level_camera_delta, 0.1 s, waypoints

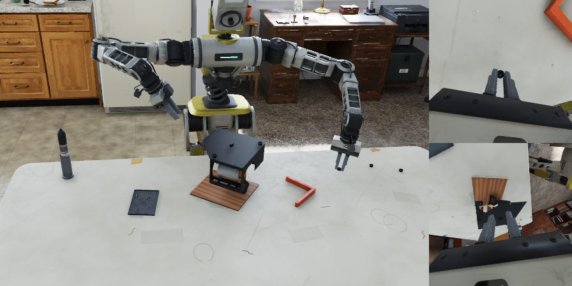R -120 732 1498, 56 82 8, 8 -15 98, 24. L 538 978 1552, -9 100 -1, -93 -8 37, 14. Base. Camera 1037, 1 49 87, 100 -3 0

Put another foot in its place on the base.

R572488499537531460500 L435457495497497527487 B500500500
